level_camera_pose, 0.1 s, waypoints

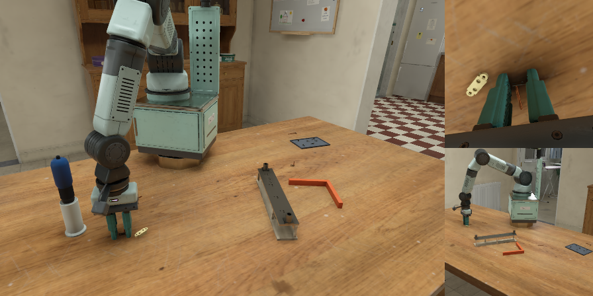R -239 459 536, 0 100 0, -97 0 -24, 22. Camera 472, 1 40 92, 100 -2 0
R440615384500600500403500476022

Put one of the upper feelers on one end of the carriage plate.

R440615384500600501403500475000
